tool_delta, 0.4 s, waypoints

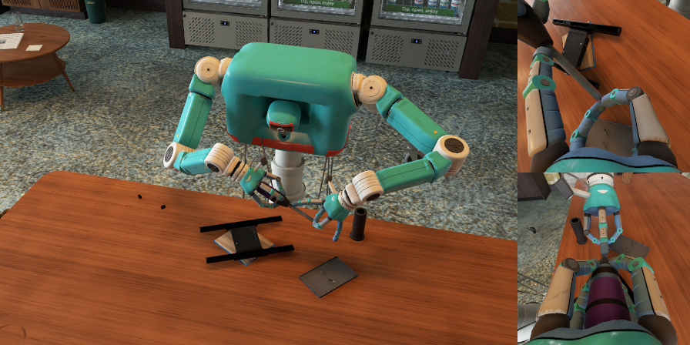R 70 979 1237, 84 48 -25, -54 65 -54, 23, tips 0 -16 122, 18 0 122, 0 20 122, -18 0 122. L 176 1046 1206, -62 77 17, 26 -1 97, 0, tips 0 5 112, 84 0 117, 0 -6 111, -84 0 117. Base. Camera 1156, 0 58 81, 100 -1 0

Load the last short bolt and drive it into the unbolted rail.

R501499482500500500485t500521486i463508468m499460466r537508470 L500500500500500500501t500497497i501500499m500504497r500500500 B500500500
